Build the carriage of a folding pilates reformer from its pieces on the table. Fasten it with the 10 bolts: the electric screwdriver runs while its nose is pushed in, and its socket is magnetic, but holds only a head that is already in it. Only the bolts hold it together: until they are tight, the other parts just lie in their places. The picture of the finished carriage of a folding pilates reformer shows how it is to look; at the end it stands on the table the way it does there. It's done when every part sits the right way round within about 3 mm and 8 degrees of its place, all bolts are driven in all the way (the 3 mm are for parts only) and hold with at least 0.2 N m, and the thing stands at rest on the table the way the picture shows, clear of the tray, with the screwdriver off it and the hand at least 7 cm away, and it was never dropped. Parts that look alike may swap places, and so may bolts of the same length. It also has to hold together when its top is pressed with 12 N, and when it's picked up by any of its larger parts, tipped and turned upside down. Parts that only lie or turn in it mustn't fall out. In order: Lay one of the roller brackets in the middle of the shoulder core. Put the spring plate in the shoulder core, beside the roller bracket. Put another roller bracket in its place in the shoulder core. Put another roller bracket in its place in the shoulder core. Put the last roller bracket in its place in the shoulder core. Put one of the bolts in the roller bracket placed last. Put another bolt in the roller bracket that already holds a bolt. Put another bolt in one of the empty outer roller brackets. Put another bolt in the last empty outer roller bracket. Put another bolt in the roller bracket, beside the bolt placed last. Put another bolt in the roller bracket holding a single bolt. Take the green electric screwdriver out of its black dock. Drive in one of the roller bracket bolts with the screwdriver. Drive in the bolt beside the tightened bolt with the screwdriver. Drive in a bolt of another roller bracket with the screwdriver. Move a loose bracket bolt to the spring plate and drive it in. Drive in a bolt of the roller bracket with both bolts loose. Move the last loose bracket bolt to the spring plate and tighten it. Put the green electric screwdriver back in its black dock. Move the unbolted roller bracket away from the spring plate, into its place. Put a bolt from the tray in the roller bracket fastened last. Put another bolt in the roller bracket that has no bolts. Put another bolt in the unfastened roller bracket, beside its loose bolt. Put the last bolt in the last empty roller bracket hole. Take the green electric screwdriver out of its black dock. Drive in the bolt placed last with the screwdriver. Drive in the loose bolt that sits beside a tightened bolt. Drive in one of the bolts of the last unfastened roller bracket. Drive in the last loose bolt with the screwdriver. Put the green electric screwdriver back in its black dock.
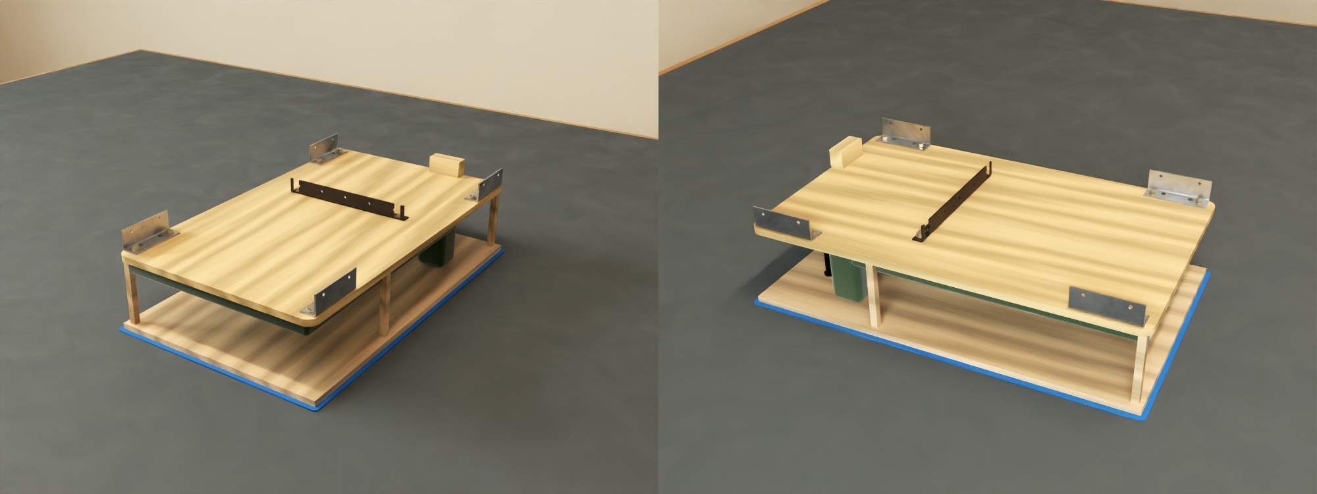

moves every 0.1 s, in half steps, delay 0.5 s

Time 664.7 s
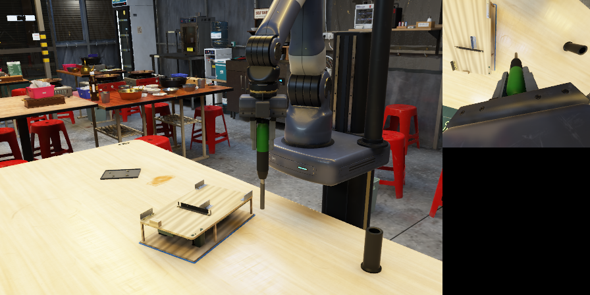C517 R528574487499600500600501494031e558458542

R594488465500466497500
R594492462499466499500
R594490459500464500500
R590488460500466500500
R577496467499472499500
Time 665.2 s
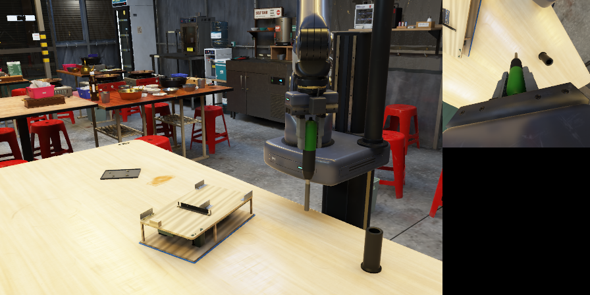C517 R552571477499600499597501523031e563457541

R558506477499478499500
R534514486500486497500
R516518496500492497500
R504516499
R500510500
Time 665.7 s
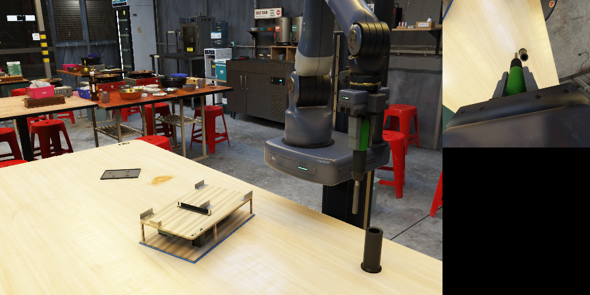C517 R580568465499600499583501555031e570460532

R499504501
R497500503
hold
R499498501
hold
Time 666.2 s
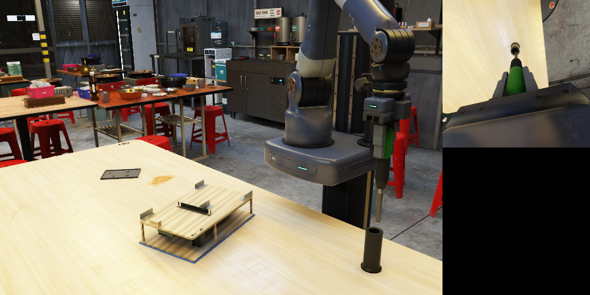C517 R587572463501600499577500563031e572461528

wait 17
R497498503
R496500501
R494504503
R494510503
R494518503
R496526504
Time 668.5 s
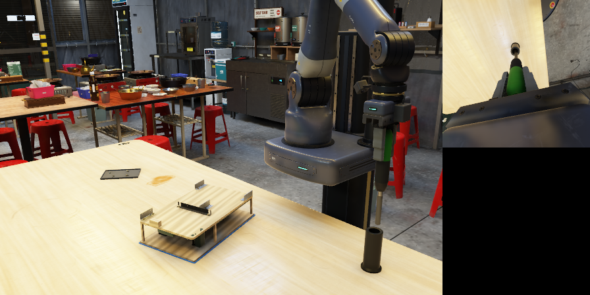C517 R587573463501600499577500563031e572461527

R497534503
R496540501
R496544501
R499544501
R500538500
